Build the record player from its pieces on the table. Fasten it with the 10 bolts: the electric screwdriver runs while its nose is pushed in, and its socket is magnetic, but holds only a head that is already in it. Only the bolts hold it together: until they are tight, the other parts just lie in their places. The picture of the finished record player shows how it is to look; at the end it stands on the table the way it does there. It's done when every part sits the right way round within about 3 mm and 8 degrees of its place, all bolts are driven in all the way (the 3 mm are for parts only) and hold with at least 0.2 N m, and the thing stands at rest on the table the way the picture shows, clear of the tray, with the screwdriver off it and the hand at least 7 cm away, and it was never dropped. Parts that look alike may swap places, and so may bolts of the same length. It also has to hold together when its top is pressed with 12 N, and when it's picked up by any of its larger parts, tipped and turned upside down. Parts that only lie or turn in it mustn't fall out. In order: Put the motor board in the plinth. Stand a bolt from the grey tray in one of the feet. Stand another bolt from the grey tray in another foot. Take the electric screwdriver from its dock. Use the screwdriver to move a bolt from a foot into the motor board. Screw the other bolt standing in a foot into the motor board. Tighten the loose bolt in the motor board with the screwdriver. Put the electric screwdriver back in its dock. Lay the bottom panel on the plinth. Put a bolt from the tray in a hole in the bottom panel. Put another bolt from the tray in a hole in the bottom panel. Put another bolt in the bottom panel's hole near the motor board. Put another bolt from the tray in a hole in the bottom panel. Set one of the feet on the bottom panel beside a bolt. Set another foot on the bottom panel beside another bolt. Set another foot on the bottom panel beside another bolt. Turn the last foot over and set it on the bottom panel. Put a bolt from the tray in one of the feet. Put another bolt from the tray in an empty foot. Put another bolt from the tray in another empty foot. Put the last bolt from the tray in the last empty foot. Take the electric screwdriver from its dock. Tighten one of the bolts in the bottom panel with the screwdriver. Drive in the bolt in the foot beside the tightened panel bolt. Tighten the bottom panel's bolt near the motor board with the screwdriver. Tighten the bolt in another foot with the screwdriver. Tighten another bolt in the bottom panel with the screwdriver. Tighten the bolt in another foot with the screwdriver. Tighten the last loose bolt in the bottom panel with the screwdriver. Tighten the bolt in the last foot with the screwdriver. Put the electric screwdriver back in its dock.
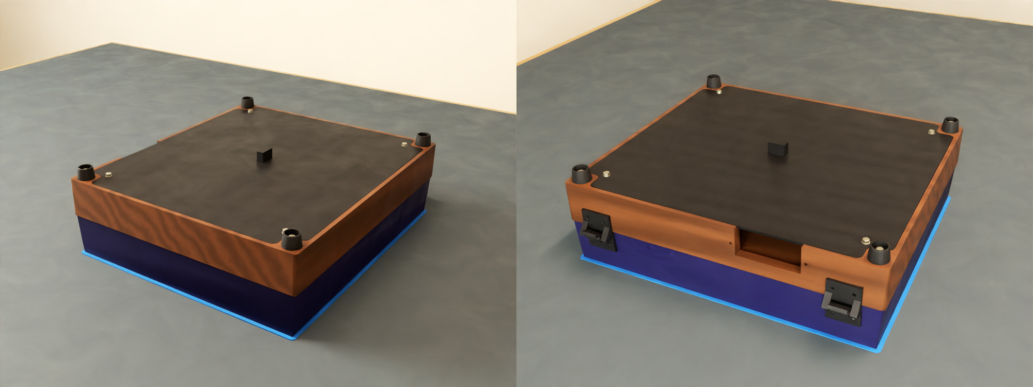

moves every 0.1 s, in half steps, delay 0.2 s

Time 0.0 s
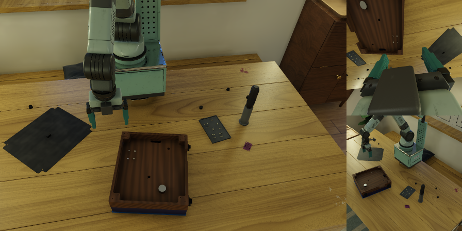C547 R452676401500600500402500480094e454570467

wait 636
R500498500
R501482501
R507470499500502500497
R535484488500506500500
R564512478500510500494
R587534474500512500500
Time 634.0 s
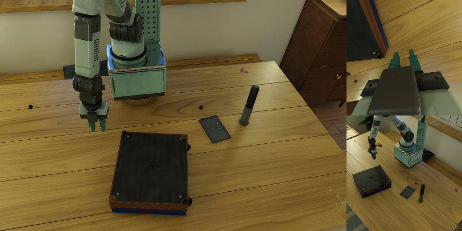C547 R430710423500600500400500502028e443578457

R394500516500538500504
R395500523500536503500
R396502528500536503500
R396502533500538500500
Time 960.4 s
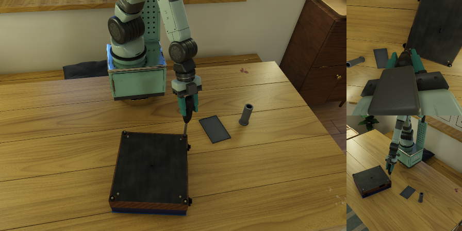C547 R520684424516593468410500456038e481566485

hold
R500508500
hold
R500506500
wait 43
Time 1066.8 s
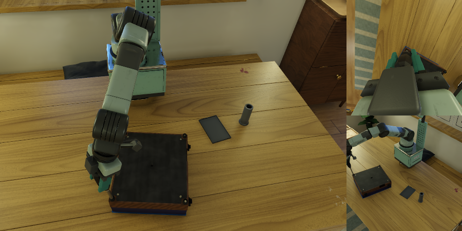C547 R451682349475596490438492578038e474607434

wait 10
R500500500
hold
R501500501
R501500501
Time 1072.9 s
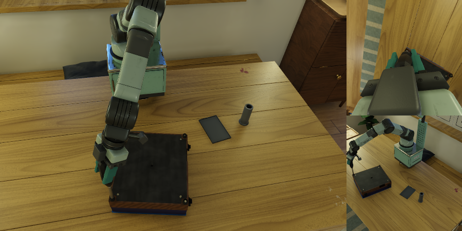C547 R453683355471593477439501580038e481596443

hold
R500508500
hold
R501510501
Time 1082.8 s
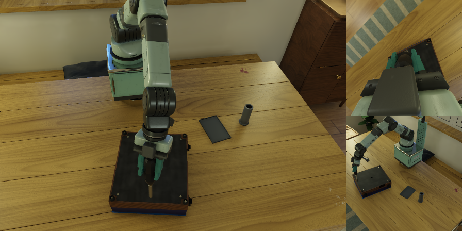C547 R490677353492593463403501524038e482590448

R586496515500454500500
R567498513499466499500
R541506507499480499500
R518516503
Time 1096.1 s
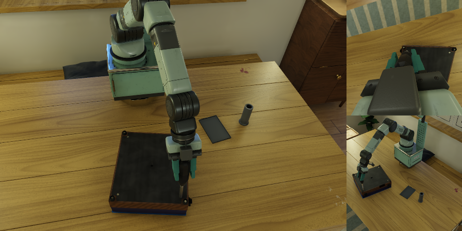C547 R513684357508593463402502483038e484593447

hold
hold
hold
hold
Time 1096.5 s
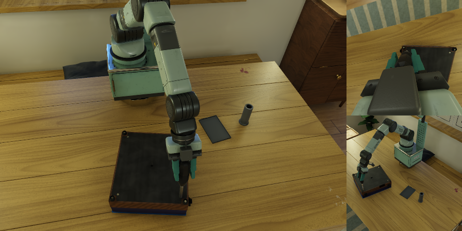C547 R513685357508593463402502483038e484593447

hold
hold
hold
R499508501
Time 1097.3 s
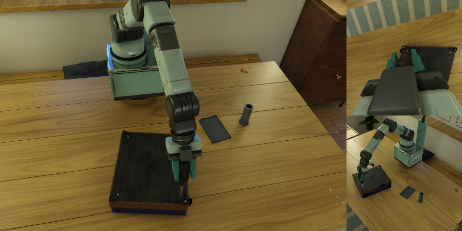C547 R513685357508593463402502483038e484593447

hold
hold
R500508500
R500510500
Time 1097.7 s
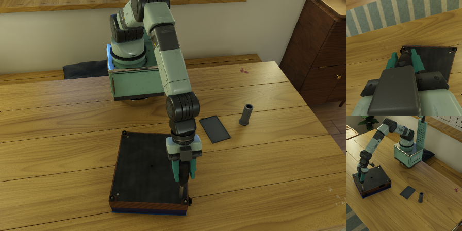C547 R513685357508593463402502483038e484593446

hold
hold
hold
hold
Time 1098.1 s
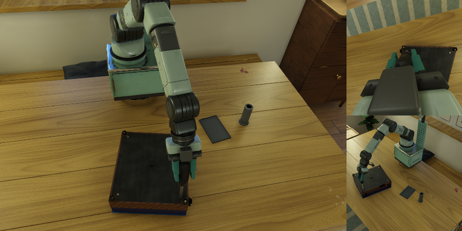C547 R514685357508593464402502483038e484593446

R499508501
hold
hold
R500508500
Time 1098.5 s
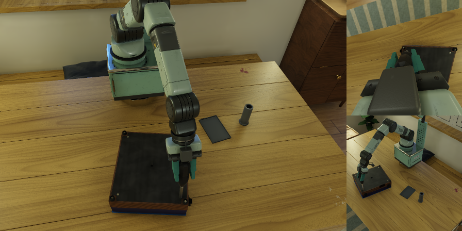C547 R513685357508593463402502483038e484593446

R500510500
hold
hold
hold
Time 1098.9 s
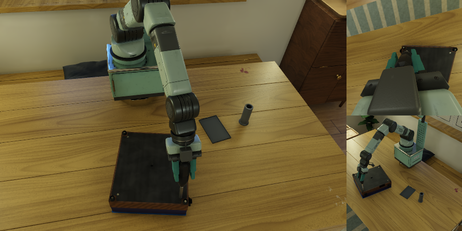C547 R513686357508593463402502483038e484593446

hold
R499508501500504500500
hold
hold
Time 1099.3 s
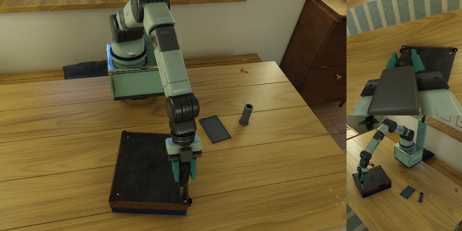C547 R514686357509593463402502482038e484593446

hold
R500510500
hold
hold
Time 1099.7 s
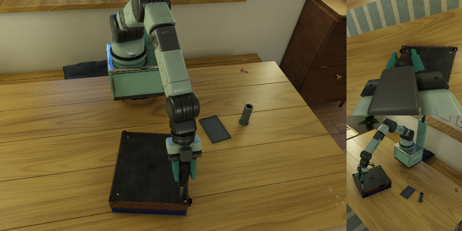C547 R514686357508593463401502483038e484593446

R499508501
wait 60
R500506500
R499492501
R499474499
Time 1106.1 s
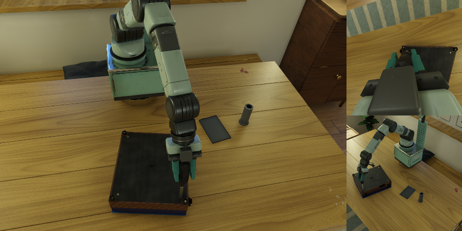C547 R513686357508593463401502483038e484593446

R504462489506494500500
R510450475511488501500
R516466461517484501500
R523480453518482503500
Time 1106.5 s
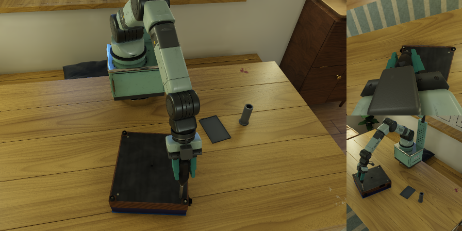C547 R514682356508593465402502482038e483592446

R523490453518482503500
R518494460514484501500
R513498470511488501500
R507506483506494500500
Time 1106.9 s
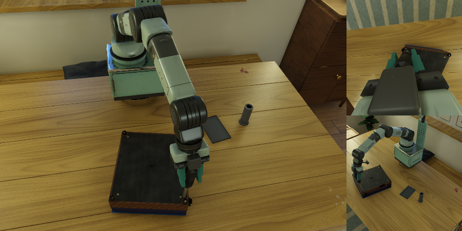C547 R517677348510597478404503471038e483607436

R503512495
hold
R501500499
hold
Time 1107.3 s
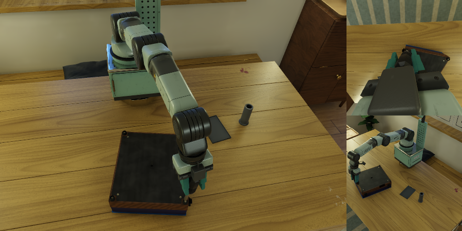C547 R519678344511598484406505466038e484623430

hold
hold
hold
hold
hold
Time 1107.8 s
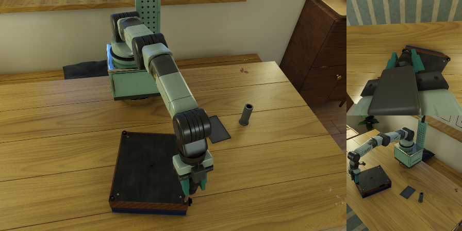C547 R519679344511598484406505466038e485623430

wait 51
R498498504497500500500
R498498510494500500500
R496496511493500498500
R498498510494500500500
R498498510494500500500
R499500511494500500500
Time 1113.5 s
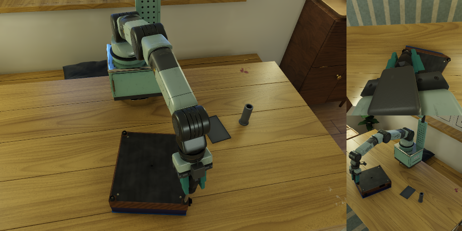C547 R519679345512597481406504465038e484615433

R496500511493500498500
R499500511493500498500
R499498511493500498500
R499498511494500500500
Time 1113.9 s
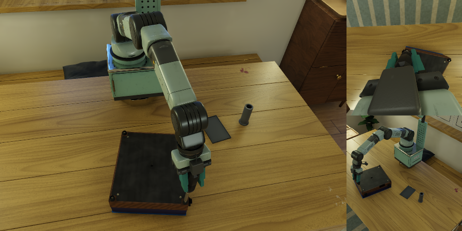C547 R519679347512596476406503465038e483608436

R498500510494500500500
R499500511494500500500
R499502511494500500500
R498498510493500498500
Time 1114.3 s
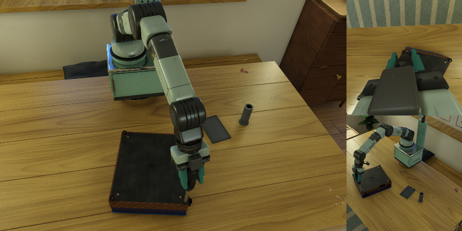C547 R518679349513595472406502465038e482602439

R496500511493500498500
hold
hold
hold
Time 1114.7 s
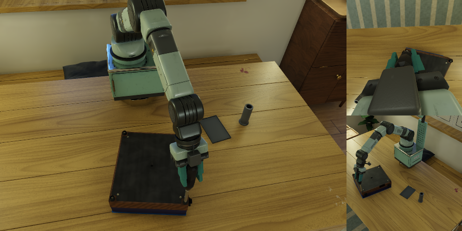C547 R518680351514593467406502465038e482597442

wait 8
R500498503
R498500504500500497500
R498502504
hold
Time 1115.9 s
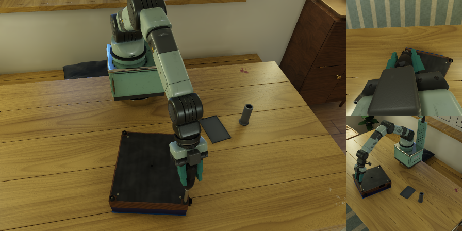C547 R518680352514593467406501465038e482597442

hold
hold
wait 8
R499498501497500500500
R500498503
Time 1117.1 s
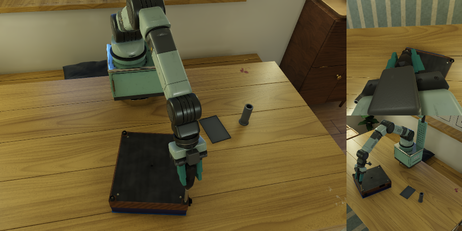C547 R518681352515593467406503465038e481596442

hold
hold
hold
hold
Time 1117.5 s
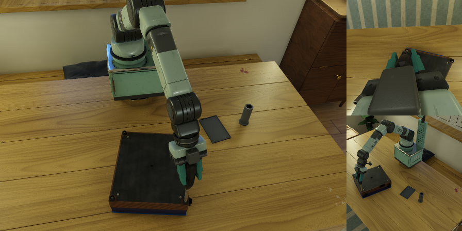C547 R518681353515593466406502465038e481596443

R500498500
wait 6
R500500500
hold
R500500500
R500500500
R500502500
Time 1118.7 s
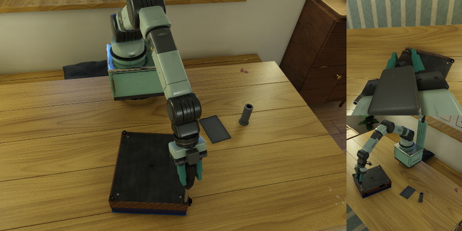C547 R518681352515593466406502465038e481596443

hold
hold
R500502500
hold
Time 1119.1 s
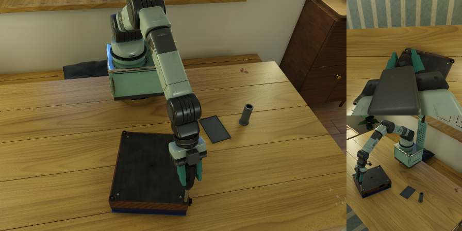C547 R518682352515593465406502465038e481596443

hold
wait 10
R498500504
R497500505500500497500
R497500505
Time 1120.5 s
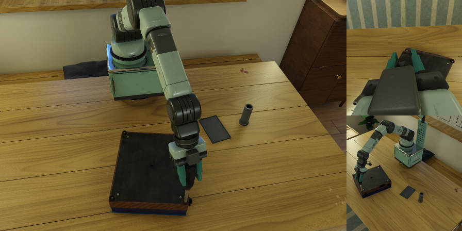C547 R518682352515593465406502465038e481596443

hold
R500502503
R499502501501498501500
hold
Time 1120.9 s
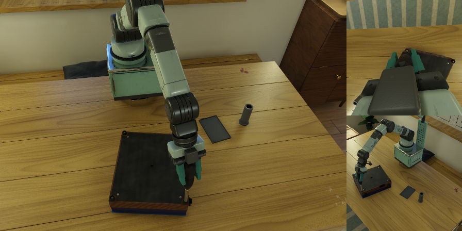C547 R517682353516592465406503465038e480595443

hold
hold
hold
hold
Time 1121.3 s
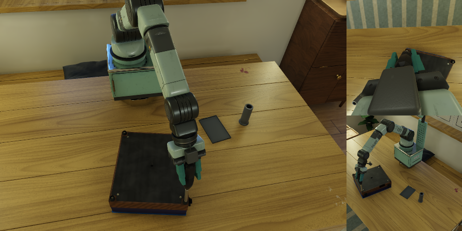C547 R517682353517592464407503464038e480595443

hold
hold
hold
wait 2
R499502501503498500500
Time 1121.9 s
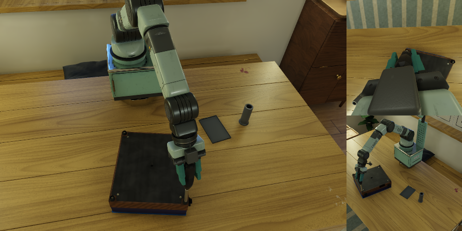C547 R517682353517592464407503464038e480595443

hold
hold
hold
hold
hold
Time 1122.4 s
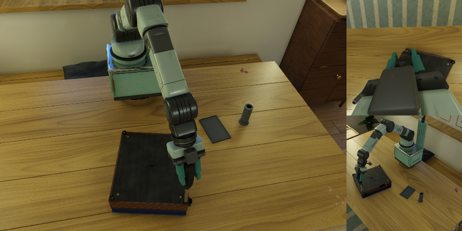C547 R517682353517592465407504463038e479595443

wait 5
R500502503
R498504504
R497506505
R498506504
R498508504
hold
hold
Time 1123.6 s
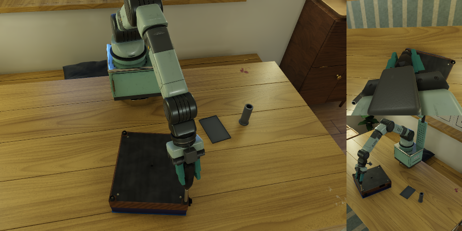C547 R517682353518592464407504463038e479594443

R498508504
hold
hold
R500508503
hold
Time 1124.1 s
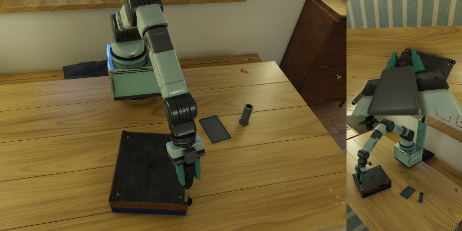C547 R517682353518592464407504463038e479594443

hold
R498508504
R498510504
hold
hold
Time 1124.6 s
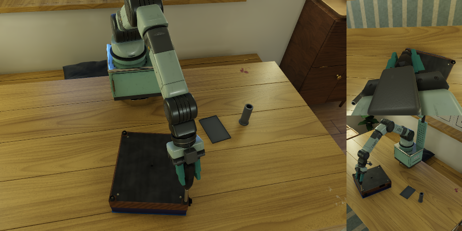C547 R517682353518592464407503463038e479595443

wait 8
R499506501
R498506504
hold
R500506506
R501506504
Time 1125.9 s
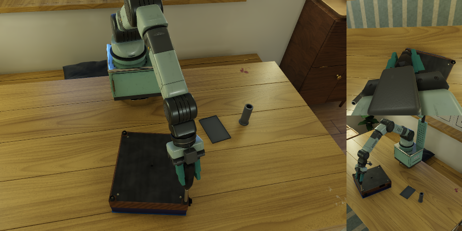C547 R517682353518592464407504463038e479595443

R501506501
hold
R500504500
R497504500
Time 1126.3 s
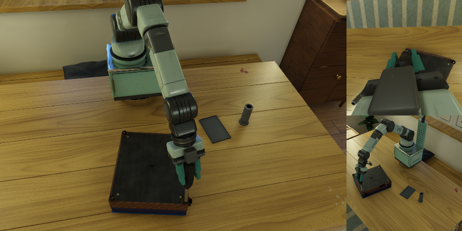C547 R517682353517592464407503463038e480594443

R496504501
hold
R496506504
R496504504
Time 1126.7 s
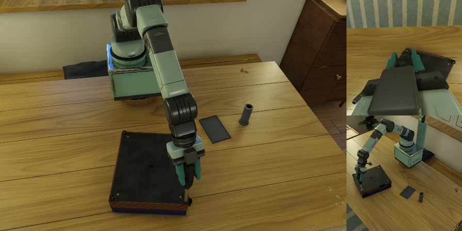C547 R517682353518592465407504463038e479595443

hold
R497504505
R500506506
hold
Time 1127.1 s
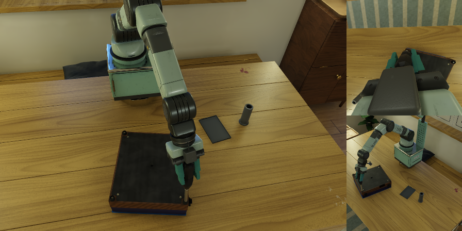C547 R517682353518592464407504463038e479594443

R503504503
R503504503
R504504502
hold
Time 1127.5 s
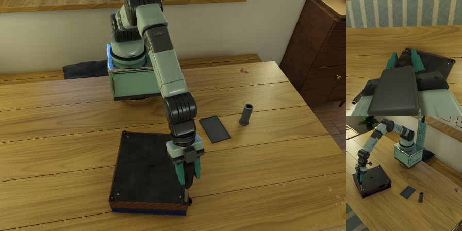C547 R517682354518592464407504463038e479594444

R501502499
hold
hold
hold
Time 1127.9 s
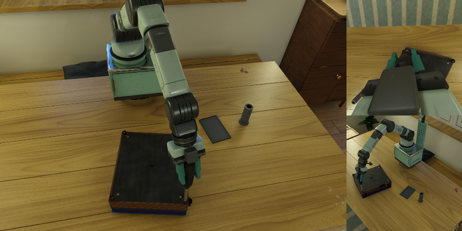C547 R517682354516592465407503463038e480595443

hold
R503504500
R506504498
R506502495
R505502493
hold
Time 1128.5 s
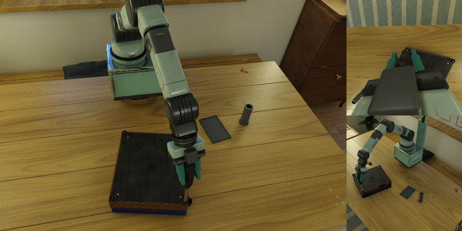C547 R517682354516593466407503464038e480595443

hold
hold
hold
R501502499
